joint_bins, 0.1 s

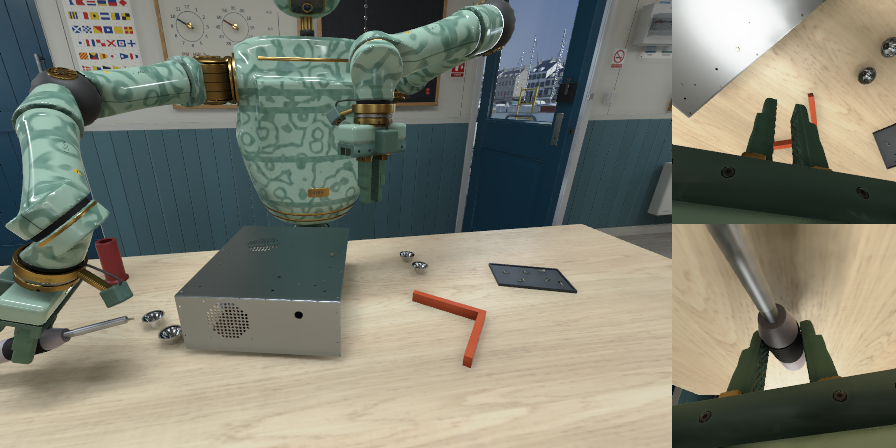R joints 90 48 -112 69 -137 96 90, 518 -486 62, -14 -46 -88, 99 -4 -13, 31. L joints 114 15 -110 97 129 -87 121, 461 32 216, 0 0 -100, -32 95 0, 16. Torso joints 309. Base. Camera 967 -166 364, -91 24 -35, 26 97 -1

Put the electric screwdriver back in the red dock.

125 126 127 124 125 132 139 1 128 128 128 128 128 128 128 36 128 128 128 128
